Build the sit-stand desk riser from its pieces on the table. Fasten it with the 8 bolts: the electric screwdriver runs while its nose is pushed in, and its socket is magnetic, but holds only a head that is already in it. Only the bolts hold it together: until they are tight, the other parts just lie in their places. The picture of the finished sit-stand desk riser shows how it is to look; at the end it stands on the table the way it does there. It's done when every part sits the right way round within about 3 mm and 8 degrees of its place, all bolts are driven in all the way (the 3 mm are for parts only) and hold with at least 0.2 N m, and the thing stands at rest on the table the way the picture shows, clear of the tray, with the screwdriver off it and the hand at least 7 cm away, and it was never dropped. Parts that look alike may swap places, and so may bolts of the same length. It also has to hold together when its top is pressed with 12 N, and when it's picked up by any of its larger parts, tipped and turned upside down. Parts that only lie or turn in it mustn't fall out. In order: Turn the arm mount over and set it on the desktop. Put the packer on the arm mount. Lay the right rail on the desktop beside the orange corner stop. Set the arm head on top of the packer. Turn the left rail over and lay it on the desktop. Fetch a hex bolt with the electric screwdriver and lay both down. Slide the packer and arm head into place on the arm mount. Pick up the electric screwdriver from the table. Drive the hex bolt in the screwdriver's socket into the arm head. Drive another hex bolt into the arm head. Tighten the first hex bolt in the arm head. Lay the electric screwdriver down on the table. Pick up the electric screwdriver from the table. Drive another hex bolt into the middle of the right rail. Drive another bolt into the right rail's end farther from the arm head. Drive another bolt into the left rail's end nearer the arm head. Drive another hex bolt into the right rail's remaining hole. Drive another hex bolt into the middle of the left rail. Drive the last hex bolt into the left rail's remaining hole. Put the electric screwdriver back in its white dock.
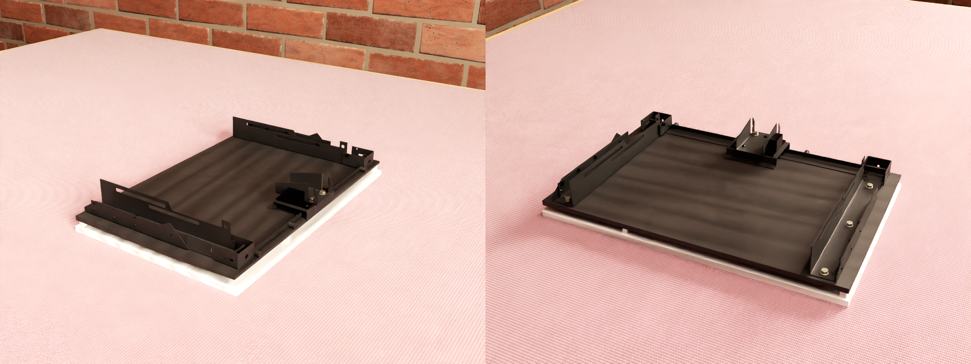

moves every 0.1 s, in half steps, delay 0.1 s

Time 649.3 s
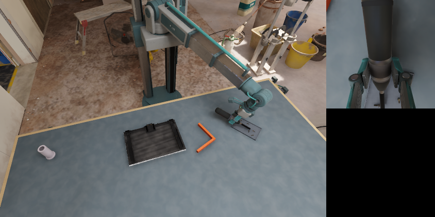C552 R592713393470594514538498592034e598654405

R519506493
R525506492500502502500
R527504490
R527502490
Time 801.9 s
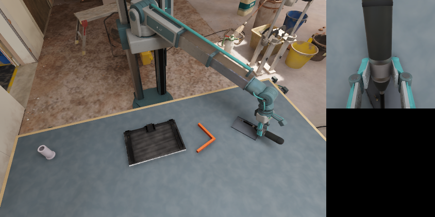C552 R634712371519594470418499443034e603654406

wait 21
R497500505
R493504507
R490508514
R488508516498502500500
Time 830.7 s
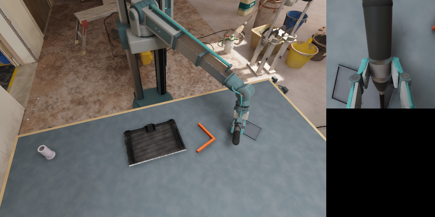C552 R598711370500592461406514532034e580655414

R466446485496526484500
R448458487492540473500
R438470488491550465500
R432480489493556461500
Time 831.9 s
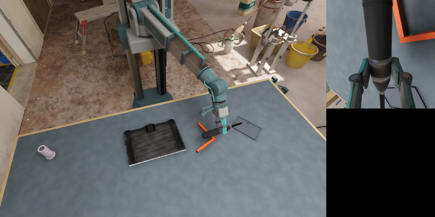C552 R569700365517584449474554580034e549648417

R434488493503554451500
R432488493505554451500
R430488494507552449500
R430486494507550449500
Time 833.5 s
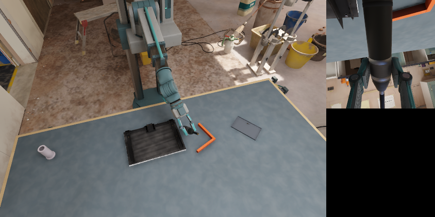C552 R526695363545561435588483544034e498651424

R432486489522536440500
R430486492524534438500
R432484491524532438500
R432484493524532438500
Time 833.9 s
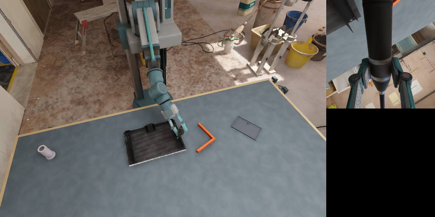C552 R517694362551554433583450523034e487653424

R430486494526530438500
R430486494528530438500
R432486491528528438500
R434484491528526438500
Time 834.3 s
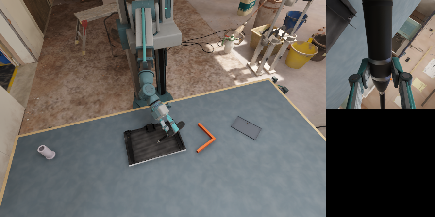C552 R506691361557544431560420498034e473655424

R434484491530524437500
R432482493529522435500
R430482494531522435500
R430484494531520435500
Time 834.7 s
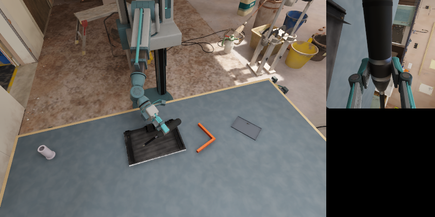C552 R498688360561536430532407481034e465657423

R430486494532518437500
R432486493534516437500
R432486493534516437500
R432484491536514436500
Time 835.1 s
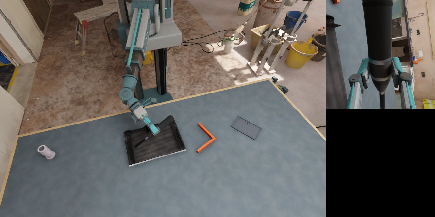C552 R488685359565527429497408462034e454659422

R432482489536512436500
R434482489536510436500
R434484491536508436500
R434488493536508436500
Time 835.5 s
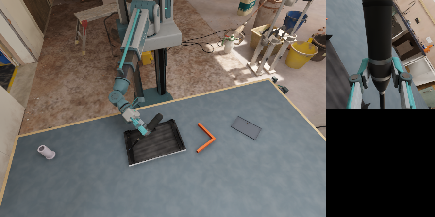C552 R478681357568518429464424447034e443662420

R434488493538506436500
R432488491538504436500
R430488492538502436500
R430488492538500436500
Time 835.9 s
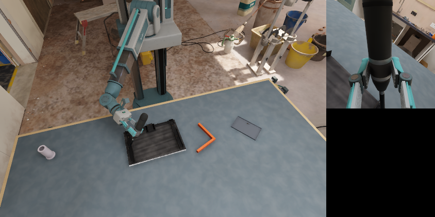C552 R468678356570508429440453435034e433665418

R432488491538498438500
R442500492535498447500
R453518494527498460500
R469530496517498475500
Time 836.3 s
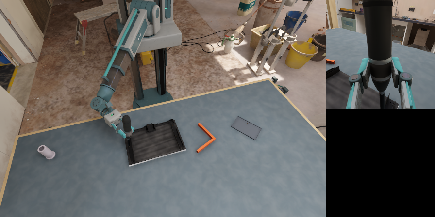C552 R457676354572499431431488429034e423669415

R484534498
R494526499
R498516500502500498500
hold
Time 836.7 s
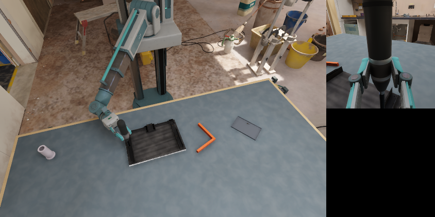C552 R454681354572497431431497428034e419674413

hold
hold
hold
hold
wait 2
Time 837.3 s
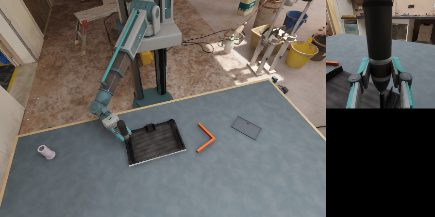C552 R454681354572497431431497428034e419675414

hold
hold
hold
hold
hold
hold
R500498500
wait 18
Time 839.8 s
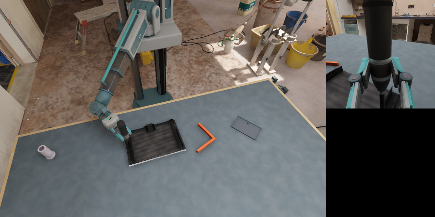C552 R454681354572497431431497428034e419675413

hold
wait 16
R500500500
R500506500
R498514498
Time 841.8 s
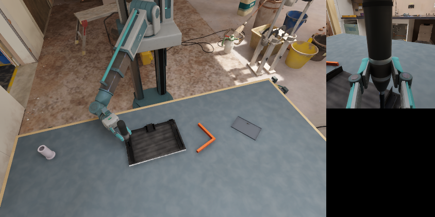C552 R454681354572497431431497428034e419675413

R498518498
R498518498
hold
hold
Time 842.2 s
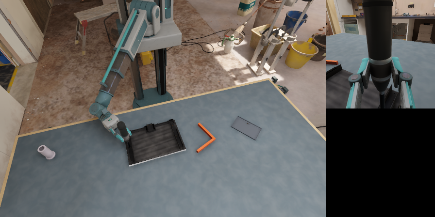C552 R453684353572497431431497428034e419678413

hold
hold
hold
hold
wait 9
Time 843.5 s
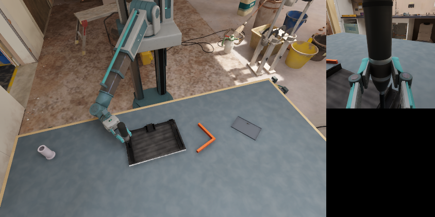C552 R453685353572497431431497428034e418678413

hold
hold
hold
hold
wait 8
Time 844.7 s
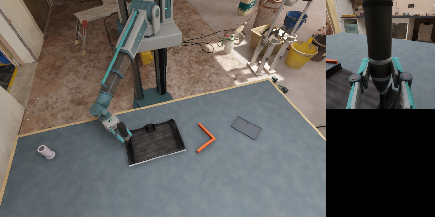C552 R453685353572497431431497428034e418678413

hold
hold
hold
hold
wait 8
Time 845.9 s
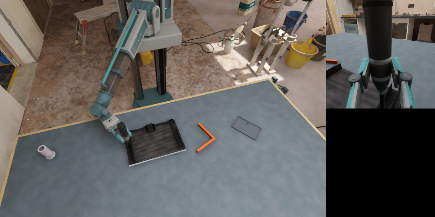C552 R453685353572497431431497428034e418678413

hold
hold
hold
hold
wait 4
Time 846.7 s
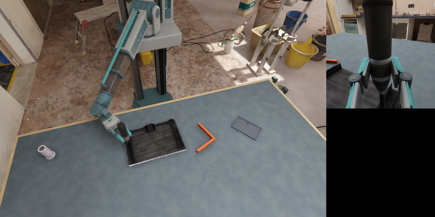C552 R453685353572497431431497428034e418678413

hold
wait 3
R500500500
R502506502
R502510502
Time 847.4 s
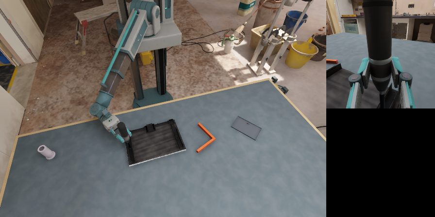C552 R453685353572497431431497428034e418678413

R502510502
R502508502
hold
R500502502
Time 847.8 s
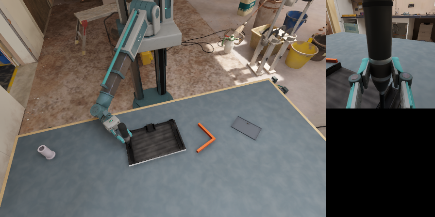C552 R454686354572497431431497428034e419680413

hold
R500500500
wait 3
R500498502
hold
R498500500
R500500498
hold
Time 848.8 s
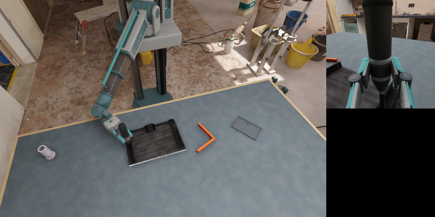C552 R454687354572497431431497428034e419680413

R504500497
R504500499
hold
hold
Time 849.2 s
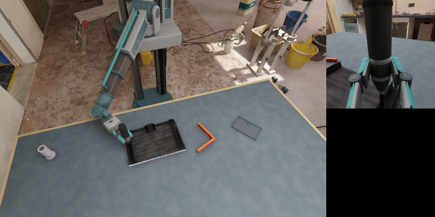C552 R454687353572498431431497428034e419680413

R500500500498500498500
hold
hold
hold
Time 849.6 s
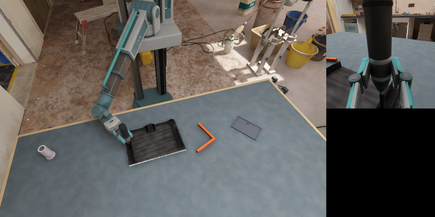C552 R454687354572497431431497428034e419681413

hold
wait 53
R500498502
R500500502
R498500502
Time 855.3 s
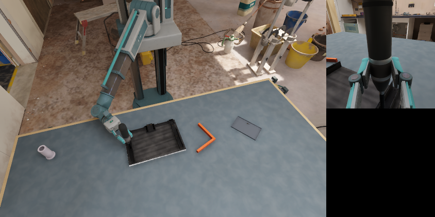C552 R454687354572497431431497428034e419681413

R498502500
hold
R500500500
hold
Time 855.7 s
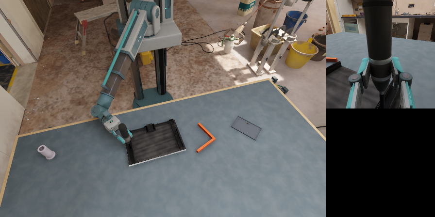C552 R454688354572497431431497428034e419681413

hold
hold
hold
hold
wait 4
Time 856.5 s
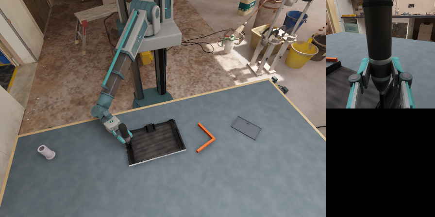C552 R454688354572497431431497428034e419681413

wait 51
R500500500
R500502500
R498504500
R498506500
R498508500
R498508500
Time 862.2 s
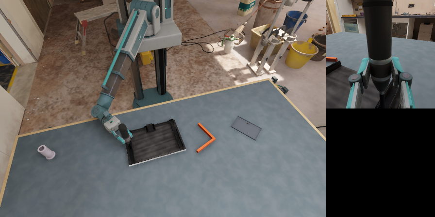C552 R454689354572497431431497428034e419682413

R500508498
R500508498
R500508498
hold
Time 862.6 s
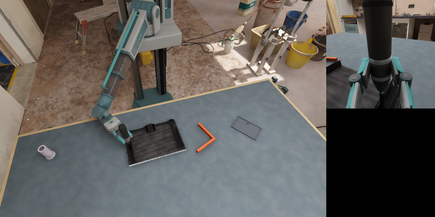C552 R454689354572496431431498428034e418683413

R500508498
hold
hold
hold
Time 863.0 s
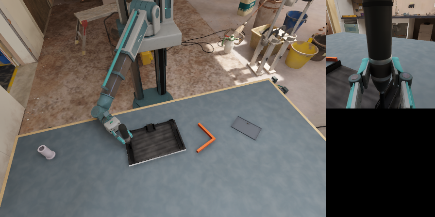C552 R454689354572496431431498428034e418683413

hold
R500506498
hold
R502506498
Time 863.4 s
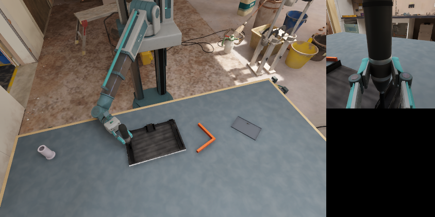C552 R454689354572496431431498428034e418683413

hold
hold
R500506498
hold
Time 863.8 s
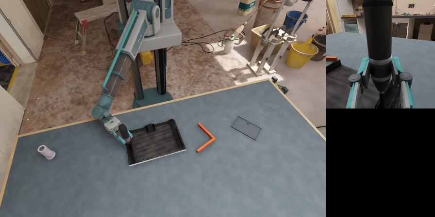C552 R454690354572496431431497428034e419683413

R498506500
hold
R498508500
hold
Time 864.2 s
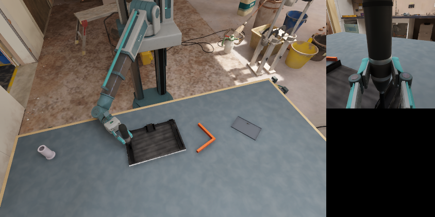C552 R454690354572496431431497428034e419683413

R500508498
hold
R500508498
hold
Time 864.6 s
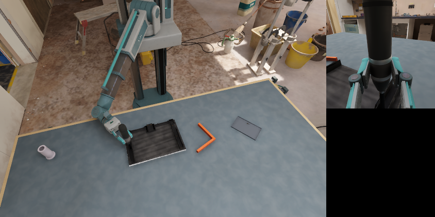C552 R454690354572496431431497428034e418684413

R500508498
R500508498
hold
R502508498
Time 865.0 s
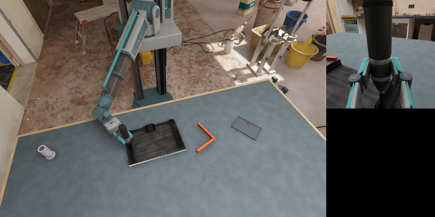C552 R454690354572496431431497428034e418684413

R502508500
hold
hold
R502508498
